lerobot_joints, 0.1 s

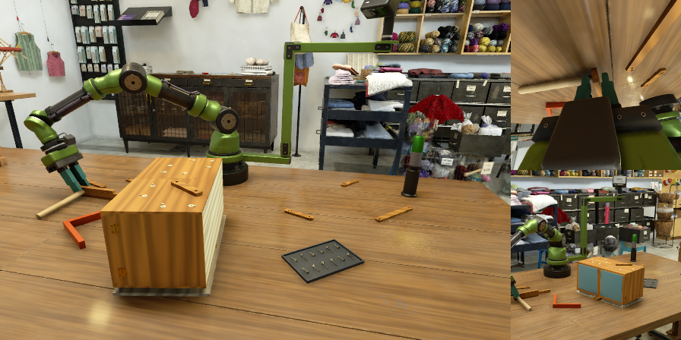R joints 51 58 -22 64 -6 105 -14, 257 -393 34, -2 44 -90, -100 6 5, 23. Camera 1021 324 400, -93 -19 -33, -21 98 1
{"j1.pos": 50.6, "j2.pos": 58.3, "j3.pos": -21.6, "j4.pos": 64.1, "j5.pos": -5.9, "j6.pos": 105.1, "j7.pos": -13.7, "grip.pos": 24}

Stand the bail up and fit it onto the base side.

{"j1.pos": 50.6, "j2.pos": 58.3, "j3.pos": -21.6, "j4.pos": 64.1, "j5.pos": -5.9, "j6.pos": 105.1, "j7.pos": -13.7, "grip.pos": 3}
